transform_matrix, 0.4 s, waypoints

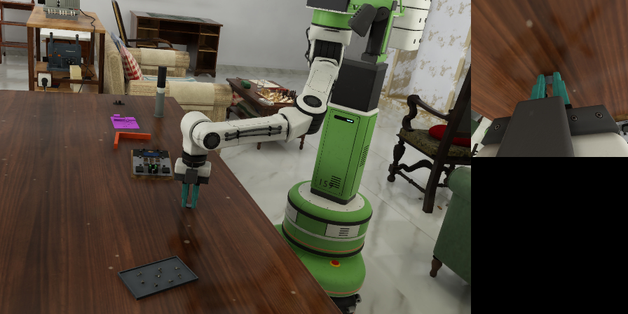R 930 -68 24, 0 0 -100, 55 -83 0, 16. Base. Camera 1862 640 629, -79 -49 -36, -56 82 13
matrix: 0.834 0.551 -0.001 0.930 0.551 -0.834 -0.001 -0.068 -0.002 0.000 -1.000 0.024; gripper: 0.016
base: 0.000 0.000 0.000

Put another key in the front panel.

matrix: 0.813 0.582 0.001 0.903 0.582 -0.813 -0.001 -0.112 0.001 0.001 -1.000 0.055; gripper: 0.000
